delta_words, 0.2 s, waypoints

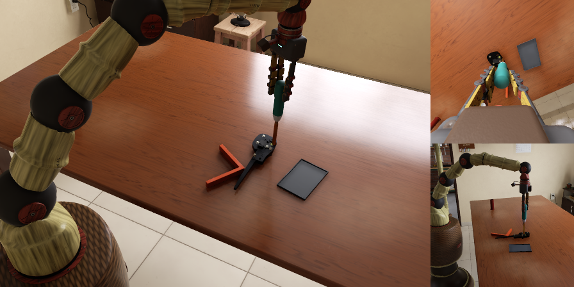R 189 657 1010, -2 100 2, 53 3 -85, 36. Base. Camera 901, 0 65 76, 100 0 0

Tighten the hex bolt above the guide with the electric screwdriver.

R left 4 down 1 near 2 ccw 1 close 16
